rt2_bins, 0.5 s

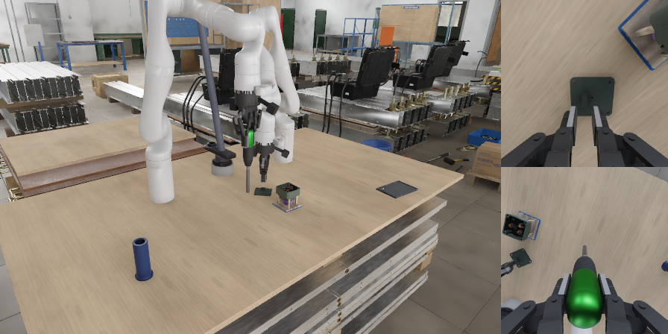R 436 -209 317, 2 1 -100, 34 -94 0, 32. L 261 19 71, 0 -1 -100, 67 -74 1, 18. Camera 1218 -855 645, -71 59 -38, 64 77 1

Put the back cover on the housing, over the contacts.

0 128 128 128 128 128 128 187 128 128 126 129 128 128 201
